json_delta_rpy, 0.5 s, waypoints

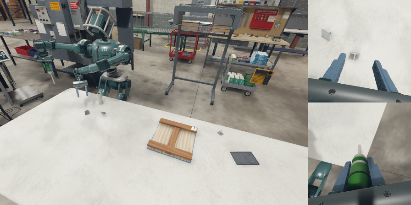R 400 -340 1058, 0 0 -100, 50 -87 0, 31. L 452 24 911, 52 46 -72, 66 -75 0, 56. Base. Camera 1265 926 1595, -78 -26 -56, -34 94 4

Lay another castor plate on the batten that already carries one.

{"right": {"position": {"x": 0.0, "y": 0.1, "z": 0.8}, "grip": 0.00}, "left": {"position": {"x": -4.1, "y": 11.0, "z": -85.2}, "rotation": {"roll": 0.1, "pitch": 0.0, "yaw": -0.4}}, "base": {"forward": 0.0, "left": -0.2, "turn_left": 0.0}}
